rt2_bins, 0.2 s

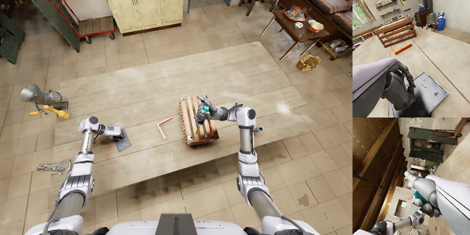R 391 -91 424, -64 62 45, 66 75 -9, 0, tips 69 94 79, 21 32 68, 5 29 61, -10 28 59, -27 39 71. L 373 392 41, -28 -7 -96, -30 95 2, 0, tips 15 -40 108, 21 -51 110, 5 -44 68, -12 -41 60, -27 -38 54. Base. Head 0 69. Camera 216 0 869, 36 0 -93, 0 -100 0

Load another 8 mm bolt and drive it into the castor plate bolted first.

0 128 142 123 138 112 128 254 128 128 128 128 128 128 128 128 128 128 128 128 128 128 128 134 98 142 128 153 149 255 128 128 128 128 128 128 128 128 128 128 128 128 128 128 128 128 128 128 128 128
